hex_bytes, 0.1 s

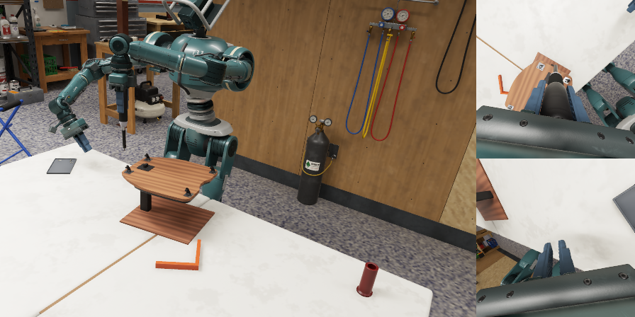R -580 686 1483, 55 83 -13, -77 56 30, 12. L -354 408 1239, 0 100 0, 7 0 100, 35. Base. Camera 808, 4 41 91, 100 -10 0

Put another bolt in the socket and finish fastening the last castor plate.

7F09028027767F6A06E467B8782832800800800D08800800800
